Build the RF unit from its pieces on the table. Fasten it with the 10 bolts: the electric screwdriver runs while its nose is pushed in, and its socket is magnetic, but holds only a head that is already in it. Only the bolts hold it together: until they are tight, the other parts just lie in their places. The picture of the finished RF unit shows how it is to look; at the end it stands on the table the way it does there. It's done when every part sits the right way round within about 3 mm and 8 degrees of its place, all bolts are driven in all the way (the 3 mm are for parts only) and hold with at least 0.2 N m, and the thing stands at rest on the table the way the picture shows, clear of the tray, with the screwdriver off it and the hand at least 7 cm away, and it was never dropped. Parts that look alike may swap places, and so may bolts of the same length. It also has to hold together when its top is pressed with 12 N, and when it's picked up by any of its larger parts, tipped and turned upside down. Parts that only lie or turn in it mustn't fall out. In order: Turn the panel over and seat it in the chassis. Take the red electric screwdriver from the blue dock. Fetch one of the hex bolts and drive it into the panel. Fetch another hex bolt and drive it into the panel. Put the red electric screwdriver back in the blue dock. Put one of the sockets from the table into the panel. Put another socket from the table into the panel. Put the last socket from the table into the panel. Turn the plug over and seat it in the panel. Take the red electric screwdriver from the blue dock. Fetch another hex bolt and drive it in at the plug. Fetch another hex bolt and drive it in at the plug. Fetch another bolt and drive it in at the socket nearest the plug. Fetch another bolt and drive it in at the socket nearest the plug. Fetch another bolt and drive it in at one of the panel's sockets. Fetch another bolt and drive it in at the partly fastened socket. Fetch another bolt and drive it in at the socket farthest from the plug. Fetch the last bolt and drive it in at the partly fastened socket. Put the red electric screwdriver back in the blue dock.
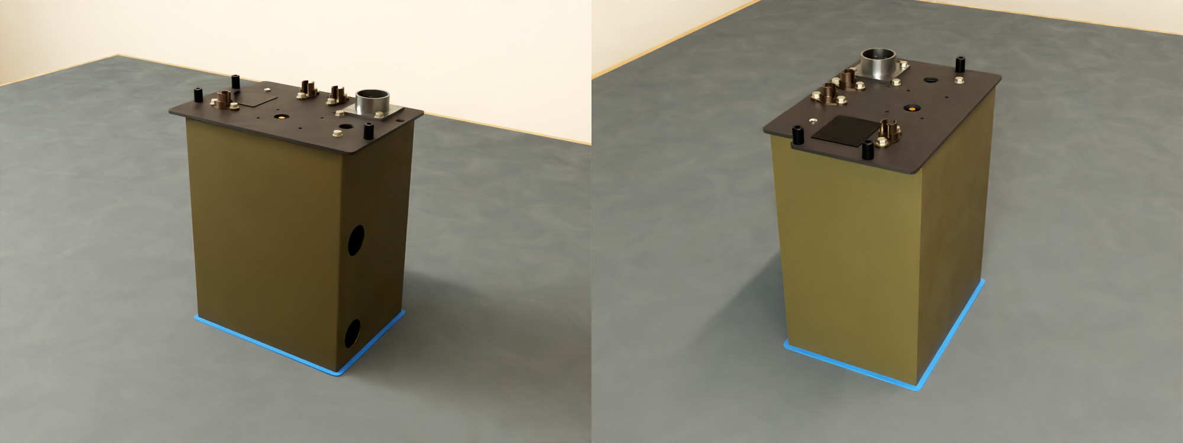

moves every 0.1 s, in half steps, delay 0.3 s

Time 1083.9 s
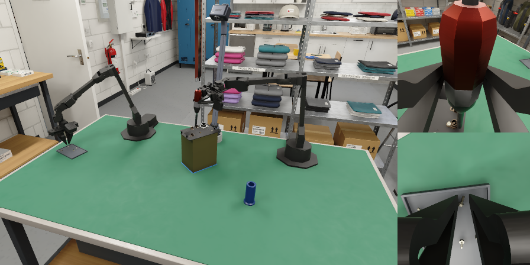C527 R315683572498600498560503580011 L498609537427528438434490574033

hold
hold
L501506507
L498508507
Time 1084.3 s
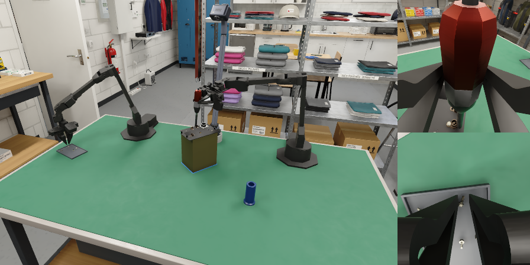C527 R315683572498600498560503580011 L498609537427528438434490574033

hold
L501506507
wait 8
L498506507
L498508507
hold
hold
L501506507
hold
hold
hold
L498500504
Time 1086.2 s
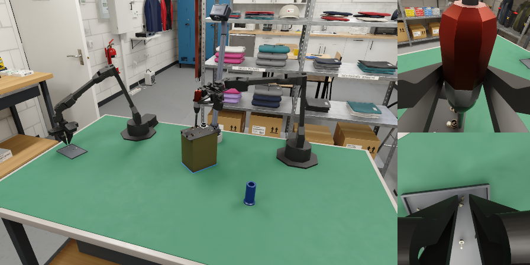C527 R315683572498600498560503580011 L498609537427528438434490574033

L497490497
L494480497
L493470498
L493468501
hold
L497468503
hold
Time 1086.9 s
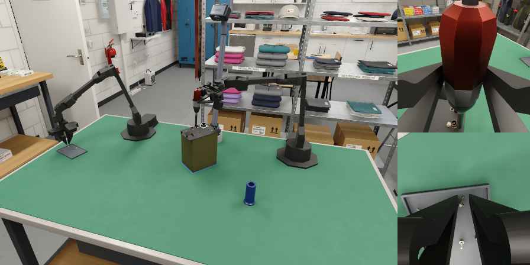C527 R315683572498600498560503580011 L497608537427530439434492575033

hold
L500468503
hold
hold
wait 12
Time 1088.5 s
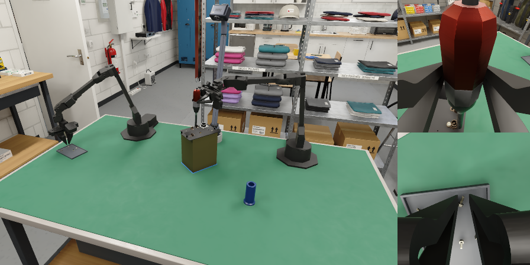C527 R316683572498600498560503580011 L497608536428531438433492574033

hold
hold
hold
hold
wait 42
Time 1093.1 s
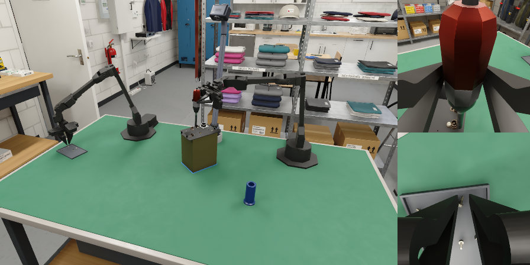C527 R316683572498600498560503580011 L497608536428531438433492574033

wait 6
R495492494500498503503
R501498486501498504500
R502502482
R502506479
R502506485
hold
hold
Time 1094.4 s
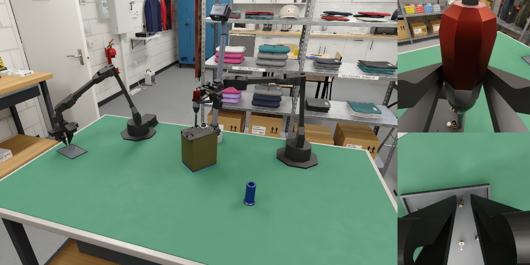C527 R316683571498600499560502580014 L497608536428531438433492574033

hold
hold
hold
hold
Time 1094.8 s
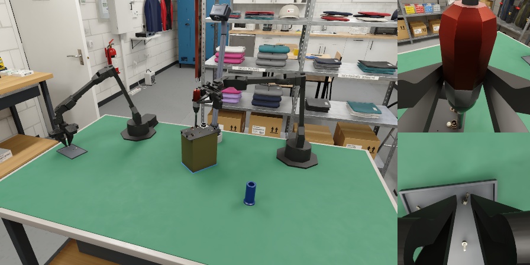C527 R316685570497600499559502581014 L497608536428531438433492574033

R497496497499498501497
R497496497499498501508
R497494497498498504497
R497494497498500504500
hold
R497492497500500503497
hold
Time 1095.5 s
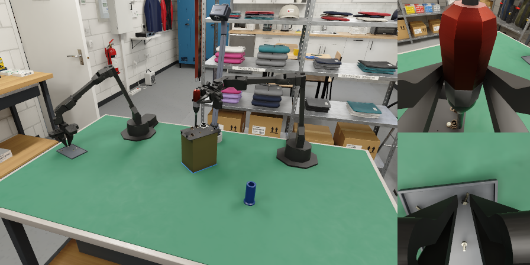C527 R316685570498600499559502581012 L497608536428531438433492574033

hold
hold
hold
hold
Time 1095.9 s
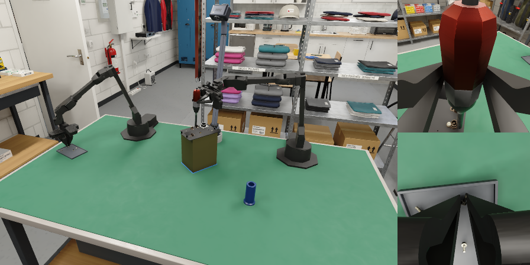C527 R316685570497600499559503581006 L497608536428531438433492574033

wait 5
R497488497
R499476493497500503500
R500464489496500504500
R503468486
R503476483
R502488485497500506500
R502496490498500504500
hold
